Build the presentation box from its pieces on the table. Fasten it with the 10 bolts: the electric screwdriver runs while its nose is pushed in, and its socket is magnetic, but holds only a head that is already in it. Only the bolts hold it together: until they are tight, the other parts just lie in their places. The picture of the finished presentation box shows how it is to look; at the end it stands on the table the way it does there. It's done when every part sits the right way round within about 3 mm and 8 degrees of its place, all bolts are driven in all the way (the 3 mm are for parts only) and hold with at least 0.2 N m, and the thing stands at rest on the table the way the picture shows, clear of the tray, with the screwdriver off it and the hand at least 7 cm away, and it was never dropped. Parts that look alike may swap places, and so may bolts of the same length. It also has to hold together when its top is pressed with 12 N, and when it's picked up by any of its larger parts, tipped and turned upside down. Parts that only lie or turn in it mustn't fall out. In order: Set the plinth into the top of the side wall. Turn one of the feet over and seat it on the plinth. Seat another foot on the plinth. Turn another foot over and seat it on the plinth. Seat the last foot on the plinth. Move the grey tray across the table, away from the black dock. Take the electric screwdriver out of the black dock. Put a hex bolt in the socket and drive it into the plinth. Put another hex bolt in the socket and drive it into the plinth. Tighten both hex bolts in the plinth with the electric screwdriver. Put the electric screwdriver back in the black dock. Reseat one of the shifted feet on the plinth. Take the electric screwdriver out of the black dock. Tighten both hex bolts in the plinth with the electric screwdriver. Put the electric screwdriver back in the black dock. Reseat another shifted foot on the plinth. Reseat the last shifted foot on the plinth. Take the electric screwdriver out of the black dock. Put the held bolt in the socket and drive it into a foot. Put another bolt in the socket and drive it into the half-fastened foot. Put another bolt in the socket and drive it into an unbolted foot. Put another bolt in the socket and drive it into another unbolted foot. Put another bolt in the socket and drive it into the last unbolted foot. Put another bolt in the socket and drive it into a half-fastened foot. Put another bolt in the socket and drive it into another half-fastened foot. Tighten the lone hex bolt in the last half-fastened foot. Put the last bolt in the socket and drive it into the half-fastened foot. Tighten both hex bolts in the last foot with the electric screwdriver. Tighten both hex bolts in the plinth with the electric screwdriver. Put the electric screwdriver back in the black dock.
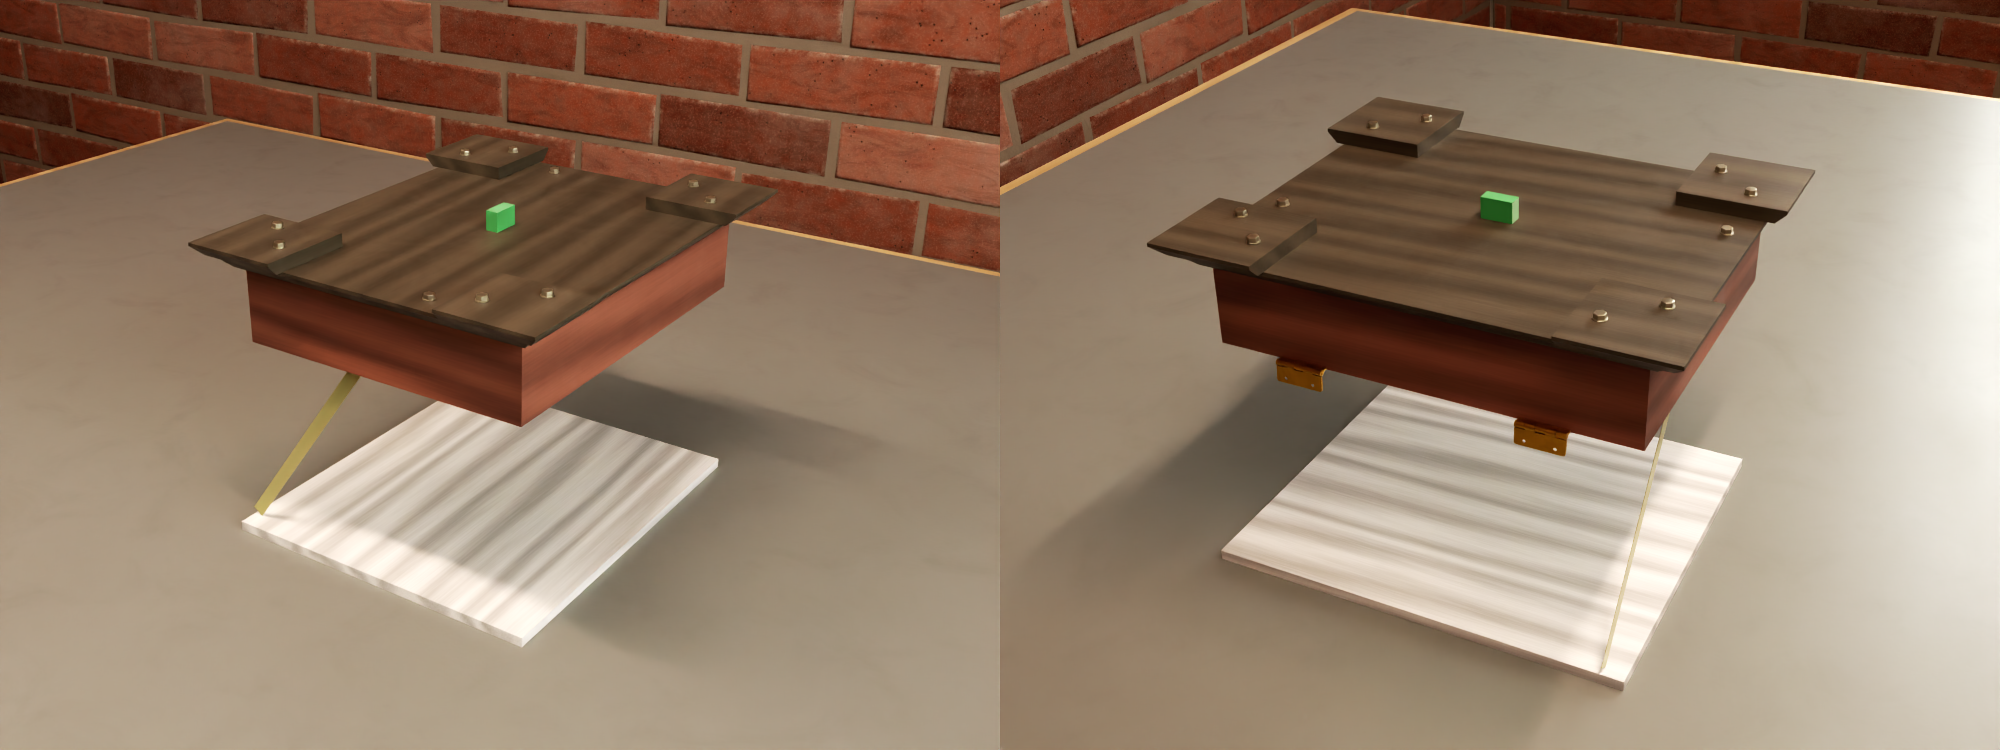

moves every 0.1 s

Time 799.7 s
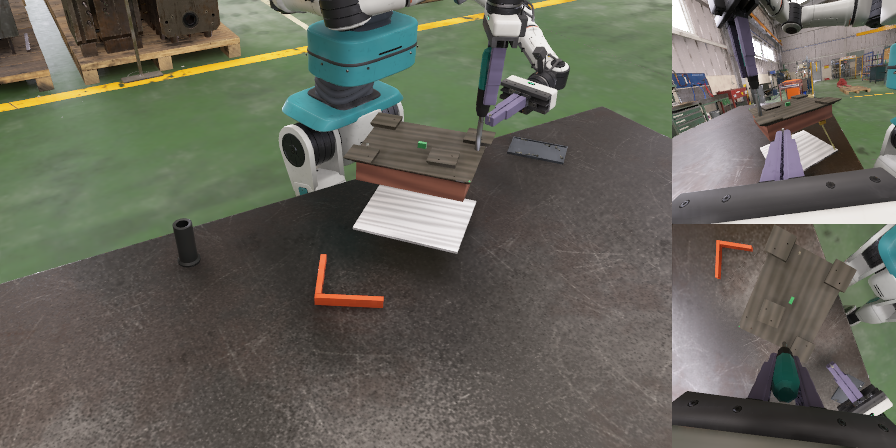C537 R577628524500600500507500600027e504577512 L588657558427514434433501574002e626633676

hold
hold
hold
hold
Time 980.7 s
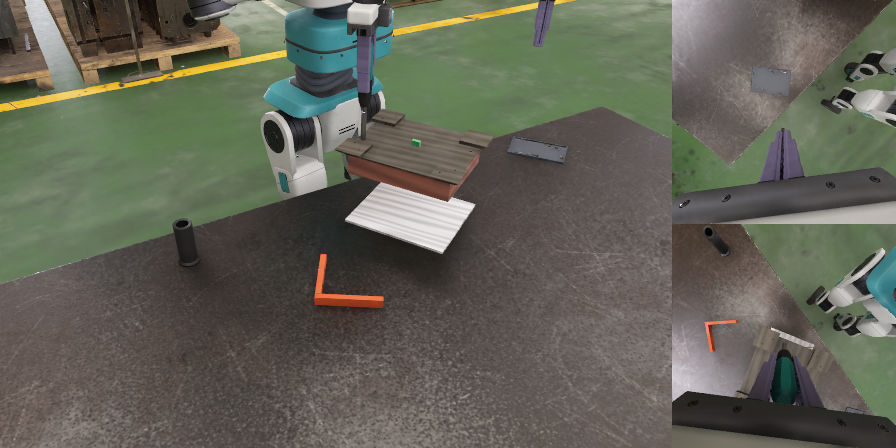C537 R515627535500600500528500596027e443576525 L635640637500600501401500515002e621593707

R500497500
R501495500
R502494502
R503496504
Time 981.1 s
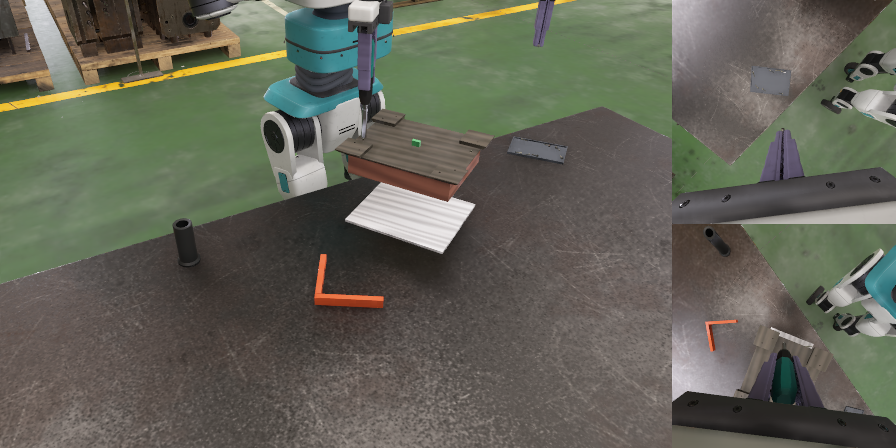C537 R516625536500600500528500596027e443576525 L635640637500600501401500515002e621593707

R503498505
R503499506
R503499506e503495500
R502500505
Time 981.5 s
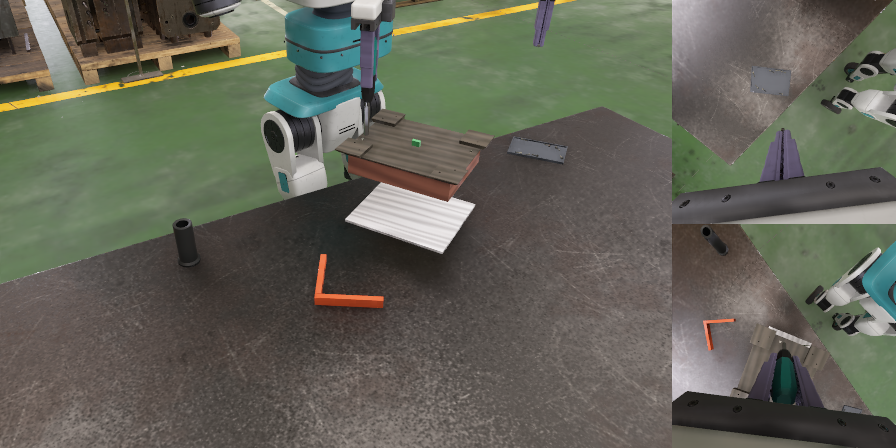C537 R517625538500600500528500596027e445575524 L635640637500600501401500515002e621593707

R501501503
R500502501
hold
R500500500
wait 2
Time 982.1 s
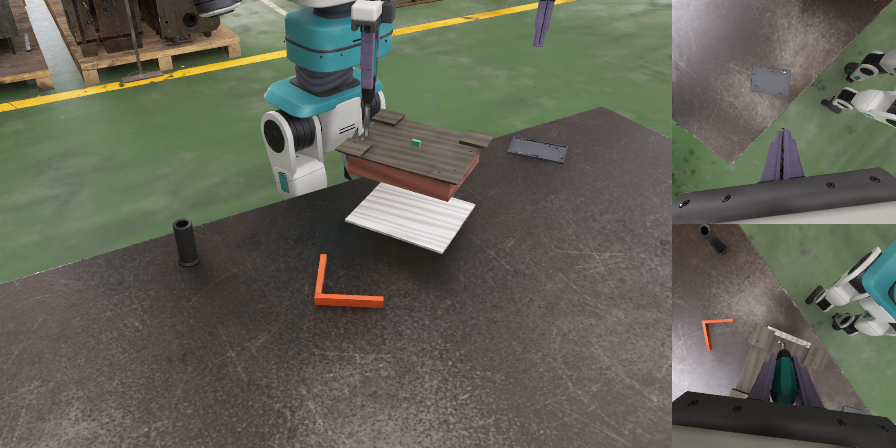C537 R517626539500600500528500596027e445575524 L635640637500600501401500515002e621593707

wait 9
R500500500
R500501500
R499502500
hold
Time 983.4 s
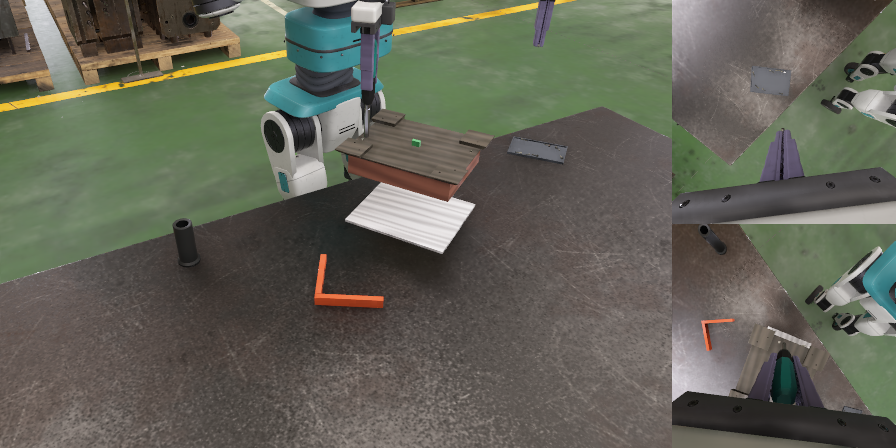C537 R517627539500600500528500596027e445575524 L635640637500600501401500515002e621593707

R500501500
hold
hold
hold
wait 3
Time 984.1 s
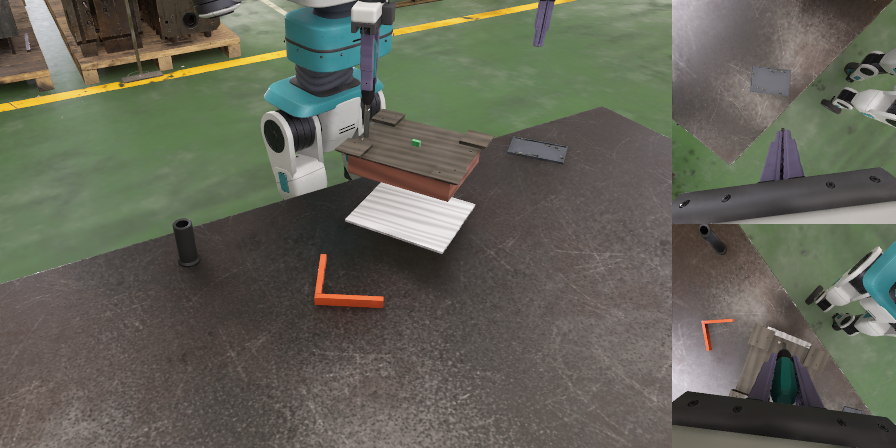C537 R517627539500600500528500596027e445575524 L635640637500600501401500515002e621593707

hold
R500501500
hold
hold
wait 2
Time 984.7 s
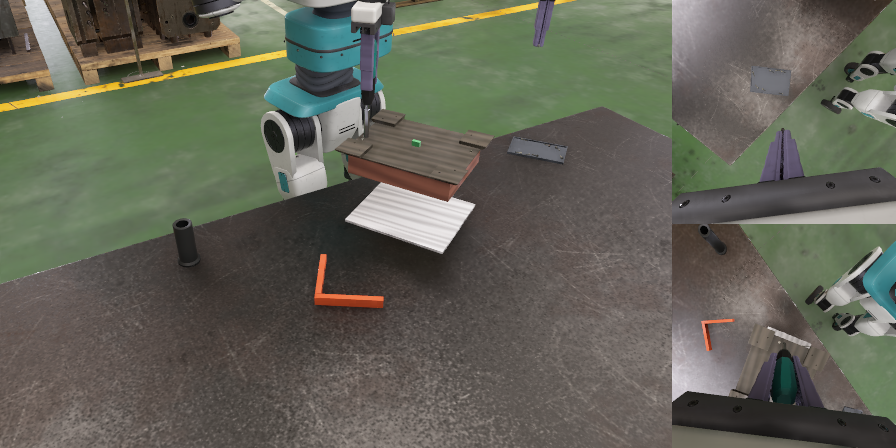C537 R517627539500600500528500596027e445575524 L635640637500600501401500515002e621593707

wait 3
R500499500
R500498500
R500496500
R500494501
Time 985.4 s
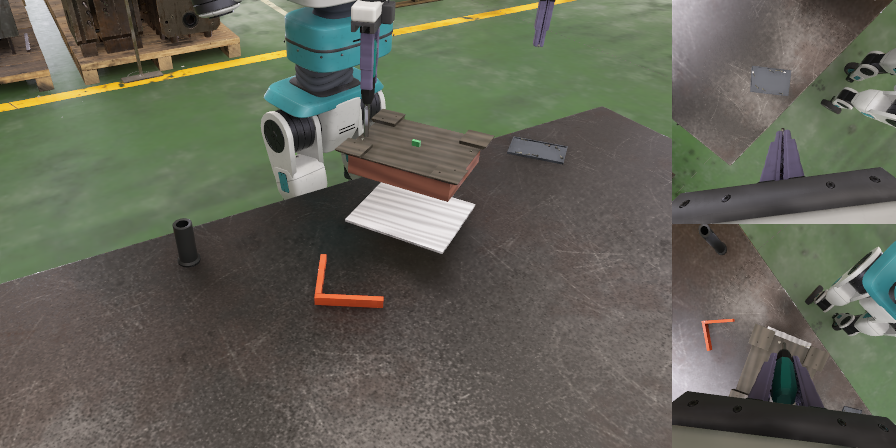C537 R517626539500600500528500596027e445575524 L635640637500600501401500515002e621593707

R500495499
R499498497
R498499496
R497499495
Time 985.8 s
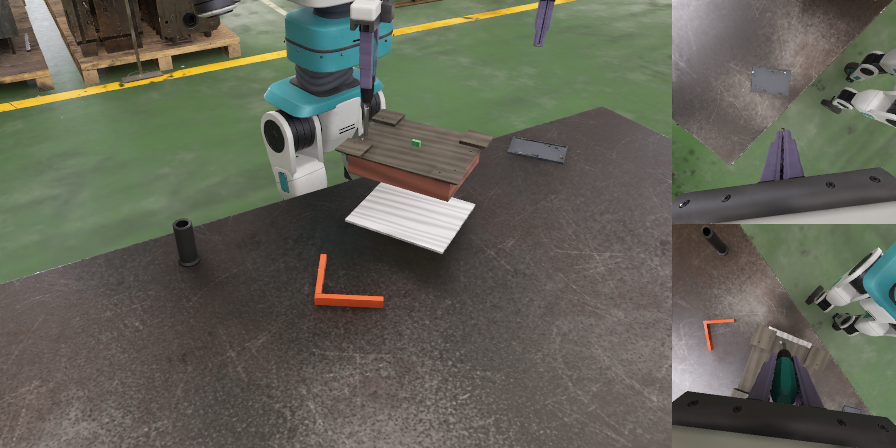C537 R517625537500600500528500596027e444575524 L635640637500600501401500515002e621593707

hold
R499500499
R499500500
hold
hold
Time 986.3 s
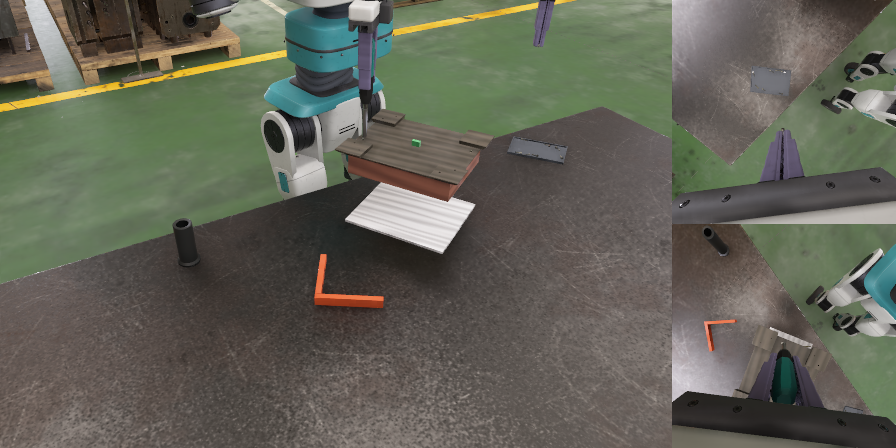C537 R516626537500600500528500596027e444575525 L635640637500600501401500515002e621593707

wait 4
R500500500
R500501500
hold
R500500500
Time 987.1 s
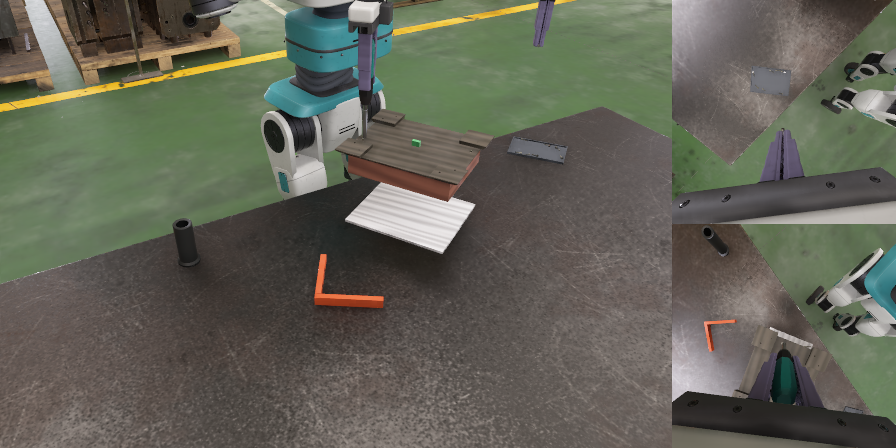C537 R516626537500600500528500596027e443575525 L635640637500600501401500515002e621593707

R500500500
hold
hold
hold
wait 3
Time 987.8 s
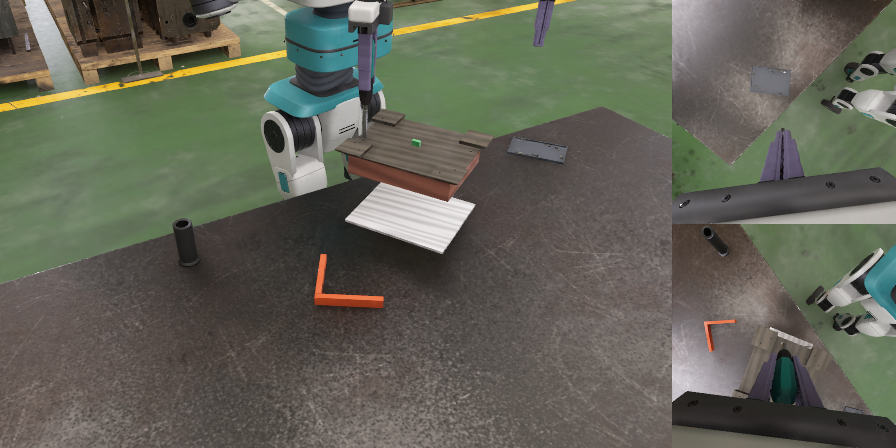C537 R516626537500600500528500596027e443575525 L635640637500600501401500515002e621593707

hold
R500501500
hold
hold
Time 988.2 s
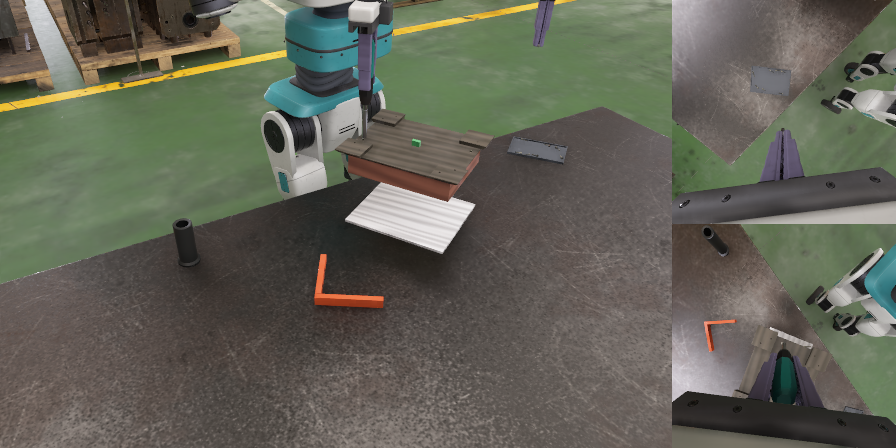C537 R516626537500600500528500596027e443575525 L635640637500600501401500515002e621593707

hold
hold
hold
hold
hold
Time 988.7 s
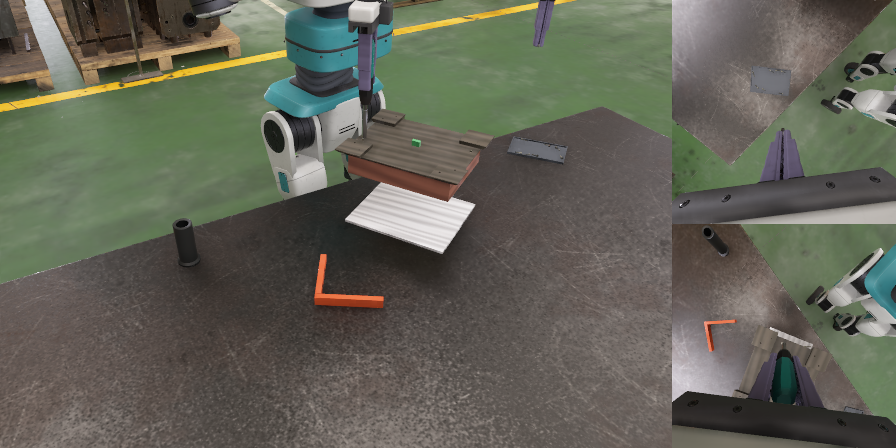C537 R516626537500600500528500596027e443575525 L635640637500600501401500515002e621593707

hold
hold
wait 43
R500500499
R500499500
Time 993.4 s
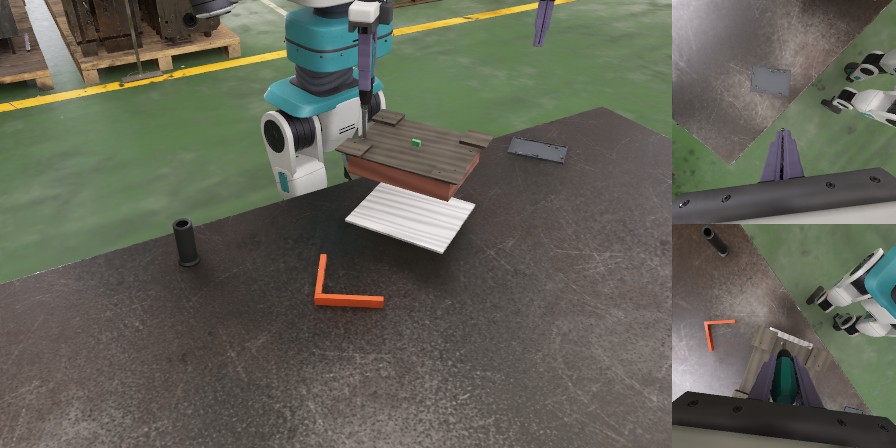C537 R516626537500600500528500596027e443575525 L635640637500600501401500515002e621593707

R501498500
R501498502
R502498504
R503499505
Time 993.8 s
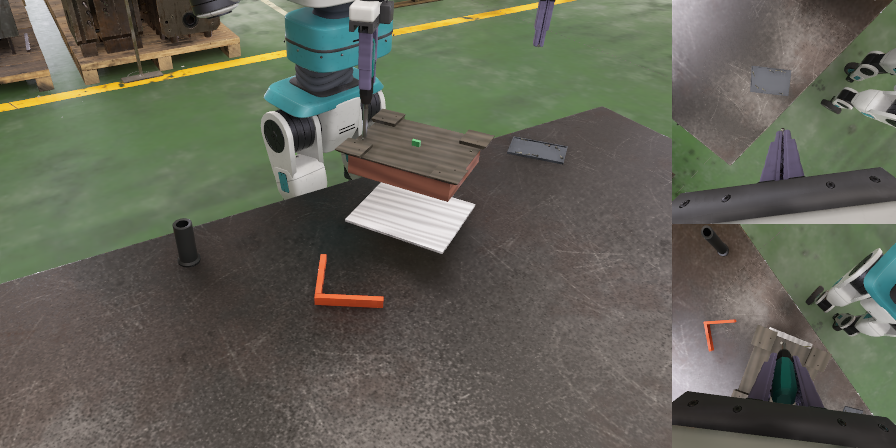C537 R516626537500600500528500596027e444575524 L635640637500600501401500515002e621593707

R503500504
R502501503
R501501501
hold
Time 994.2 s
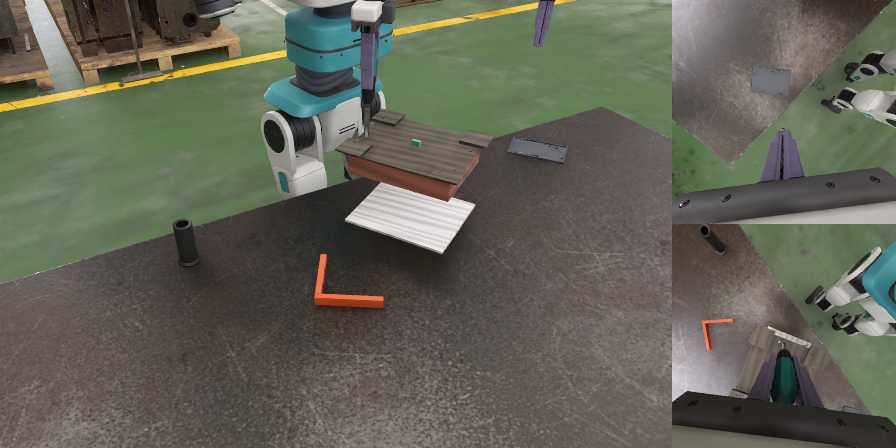C537 R517626539500600500528500596027e445575524 L635640637500600501401500515002e621593707

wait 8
R500500500
hold
R499500500
hold
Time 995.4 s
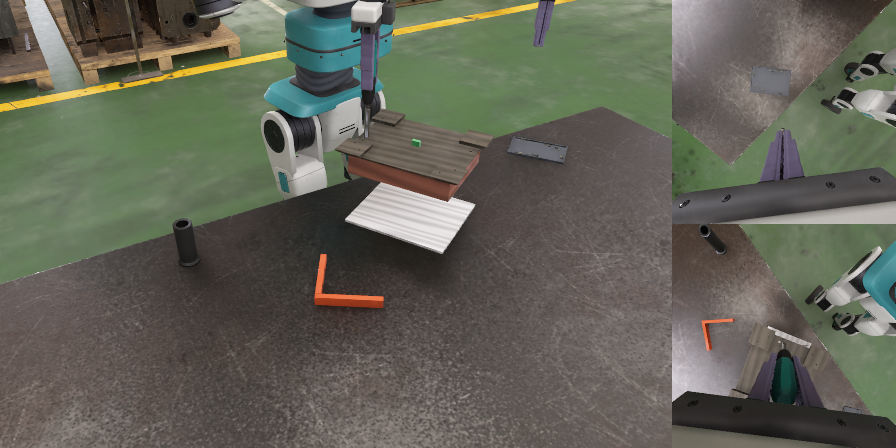C537 R517627538500600500528500596027e445575524 L635640637500600501401500515002e621593707

hold
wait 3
R500498500
R500496500
R500493500
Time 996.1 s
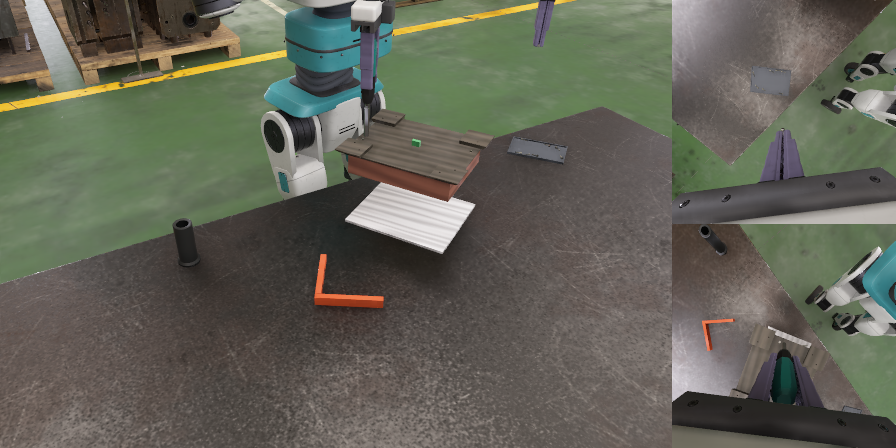C537 R517626538500600500528500596027e445575524 L635640637500600501401500515002e621593707

R500493500
R500495500
hold
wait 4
R500498500
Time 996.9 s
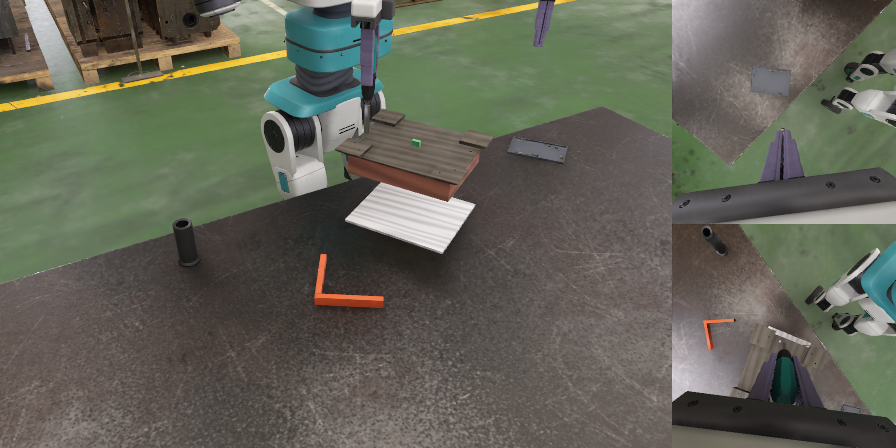C537 R517624538500600500528500596027e445574524 L635640637500600501401500515002e621593707

R500494500
R502490500500501500500
R507487498500505500500
R513487495500512500500
